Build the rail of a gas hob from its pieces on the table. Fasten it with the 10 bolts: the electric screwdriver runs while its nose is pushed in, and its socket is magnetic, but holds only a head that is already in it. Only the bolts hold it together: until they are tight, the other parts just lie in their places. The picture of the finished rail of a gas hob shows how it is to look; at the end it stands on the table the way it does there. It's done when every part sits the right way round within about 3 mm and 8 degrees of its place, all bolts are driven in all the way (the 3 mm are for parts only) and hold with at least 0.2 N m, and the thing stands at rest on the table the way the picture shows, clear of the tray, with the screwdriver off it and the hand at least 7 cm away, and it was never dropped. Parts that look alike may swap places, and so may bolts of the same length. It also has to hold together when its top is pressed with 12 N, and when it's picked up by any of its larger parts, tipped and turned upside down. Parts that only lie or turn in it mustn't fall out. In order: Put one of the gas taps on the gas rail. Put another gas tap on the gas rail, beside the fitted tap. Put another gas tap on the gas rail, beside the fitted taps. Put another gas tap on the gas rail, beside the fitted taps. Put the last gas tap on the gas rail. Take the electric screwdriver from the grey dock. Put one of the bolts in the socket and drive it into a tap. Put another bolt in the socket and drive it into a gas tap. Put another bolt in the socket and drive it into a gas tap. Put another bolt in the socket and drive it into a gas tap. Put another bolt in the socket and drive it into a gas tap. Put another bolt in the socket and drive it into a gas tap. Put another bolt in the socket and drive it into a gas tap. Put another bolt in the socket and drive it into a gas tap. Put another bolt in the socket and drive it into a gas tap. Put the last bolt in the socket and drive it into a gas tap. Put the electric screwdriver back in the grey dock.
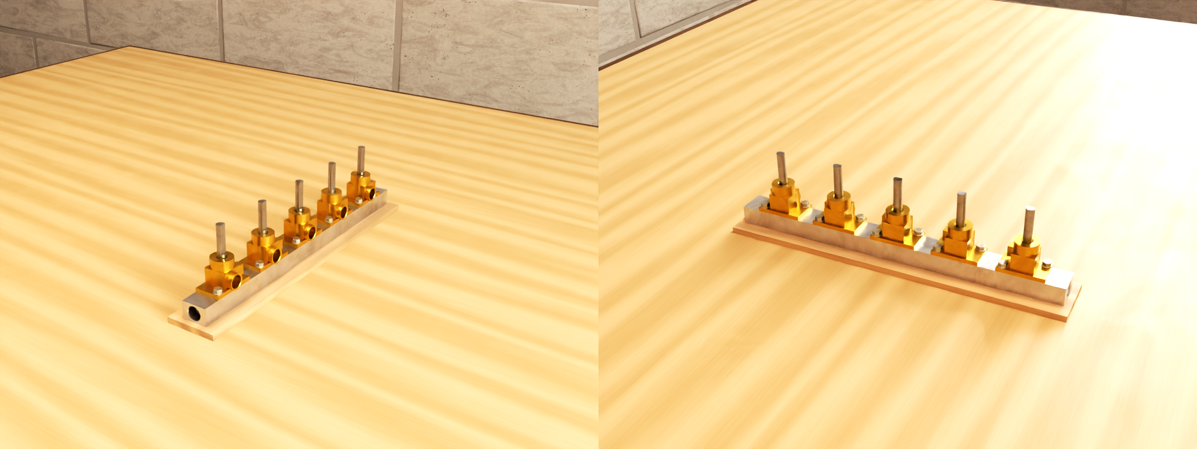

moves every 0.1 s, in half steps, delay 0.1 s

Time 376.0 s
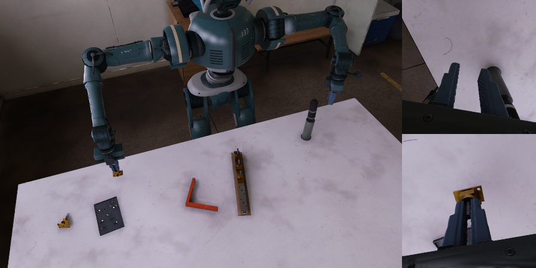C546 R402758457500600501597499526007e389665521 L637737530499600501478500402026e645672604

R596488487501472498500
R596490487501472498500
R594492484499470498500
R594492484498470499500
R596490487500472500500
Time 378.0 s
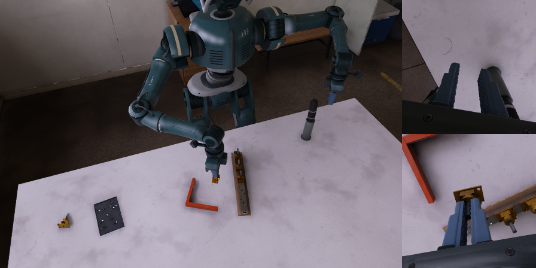C546 R506747439501600502522498598007e438692474 L637737530499600501478501402026e645672604

R588492485498474499500
R574504489498478499500
R557520492500484500500
R533536495501490498500
R515546498
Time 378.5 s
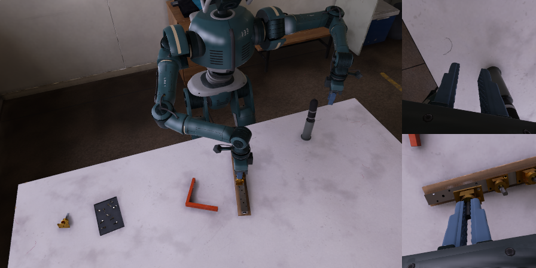C546 R528747436500600501500499600007e460692470 L637737530499600501478500402026e645672604

R506548502498498499500
R502540501
R500528500
R499516498
hold
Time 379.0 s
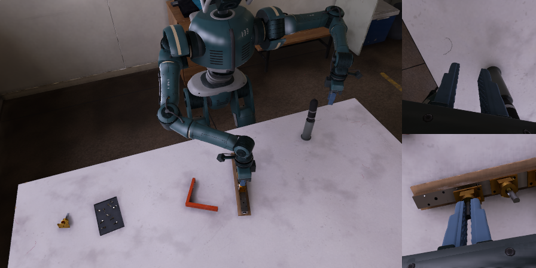C546 R530759435501600501497499600007e463696471 L637737530499600501478500402026e645672604

R500500500
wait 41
R500500500
R500504500502500501500
R501508498501502502500
R502512499
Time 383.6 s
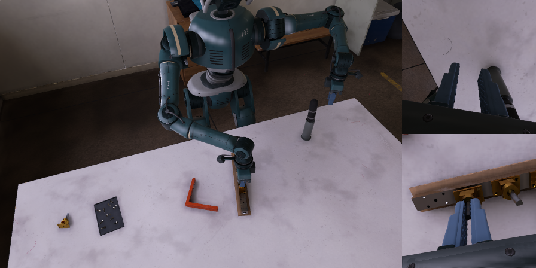C546 R530760435501600501498499600007e464697472 L637737530499600501478500402026e645672604

R502512501501502502500
R500512500
R500510500499500502500
hold
R499506498
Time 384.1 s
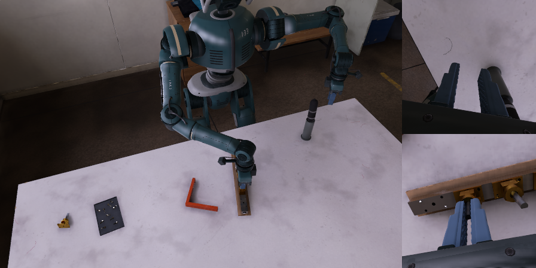C546 R530763435499600501499499600007e465697472 L637736530499600501478500402026e645672604

L501500498
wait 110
R498506499
hold
hold
hold
hold
hold
hold
hold
hold
hold
hold
hold
hold
hold
hold
hold
hold
hold
hold
hold
hold
hold
hold
hold
hold
hold
hold
hold
hold
hold
hold
hold
hold
hold
hold
hold
hold
hold
hold
hold
hold
hold
hold
hold
hold
hold
hold
R498506499500500500519
L498496499
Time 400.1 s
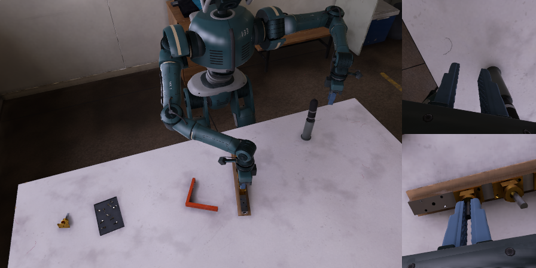C546 R530763435499600501499499600007e465697472 L637736530499600501478500402026e645672604

L498490499
L498476499
L499464502
R500494500 L499456502
R502486501 L500450500
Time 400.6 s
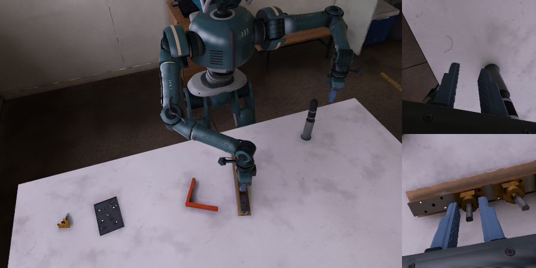C546 R530763435498600501499499600026e465697472 L637730530499600500478500402026e645672605

R499470502 L502444499
R497456503 L502440499
R485452508500494500500 L502440499
R470456516500488500500 L501442498
R452464527502484501500 L500448500
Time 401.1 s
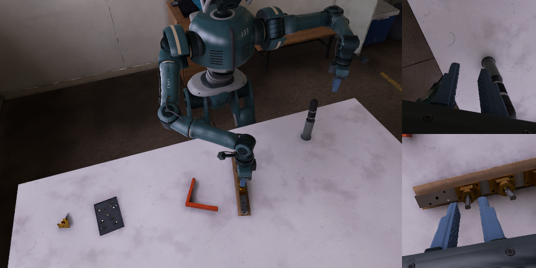C546 R528754437499600501496499600026e459693470 L637714530499600500478500402026e646671603

R439474536502478499500 L499454502
R428480539501474498500 L499468502
R420480539500472500500 L500480500
R417480540502470501500
R418482544502470501500 L502498501
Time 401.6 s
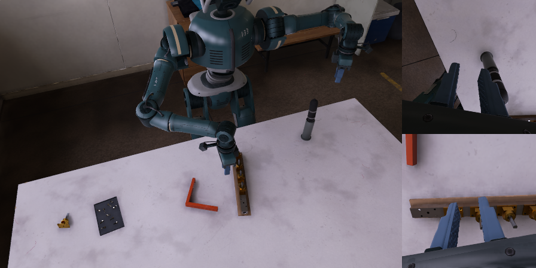C546 R509746446499600500473499596026e436690474 L637705530499600501478500402026e646670602

R422484546502472501500
R422484544502472501500 L500500500
R422484544502472501500
R424482544502472501500
R427482541500472500500
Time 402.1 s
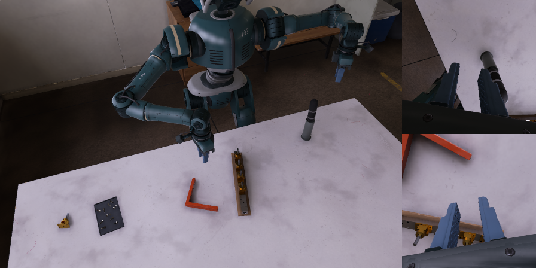C546 R488741459499600501448499586026e414684485 L637705530499600501478500402026e646670602

R428484537500470500500
R435484537502474501500
R442484533502478501500
R457488525502484501500
R472494517500490500500
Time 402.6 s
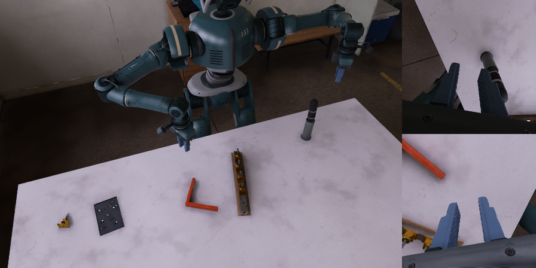C546 R470737469499600500429499571026e400677499 L637705530499600501478500402026e646670602

R487498509500494500500
R495500503
hold
hold
hold
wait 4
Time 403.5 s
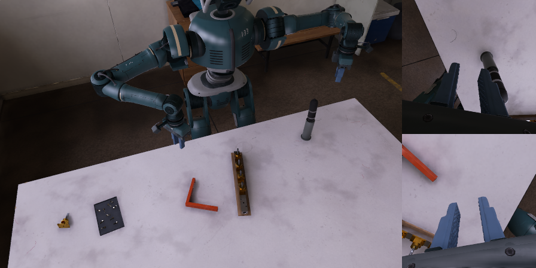C546 R468736470499600500427499568026e398676501 L637705530499600501478500402026e646670602

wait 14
B500499500
B500496500
B500492500
B500489500
B500486500
B500482500
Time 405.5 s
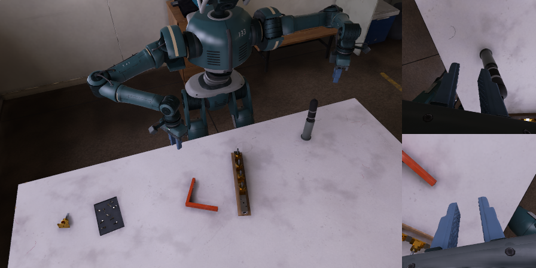C546 R463736469499600500427499568026e394676500 L633705529499600501478500402026e642670600

B500479500
B500477500
B500474500
B500471501
B500469501
